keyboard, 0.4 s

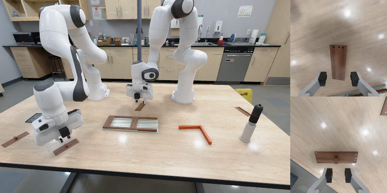R -395 480 491, 0 100 0, 65 0 76, 24. L -41 485 858, 4 100 -1, 93 -4 -38, 47. Camera 532, -1 46 89, 100 1 0

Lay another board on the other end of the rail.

R> a2 f24 s5 L> a1 f22 s5
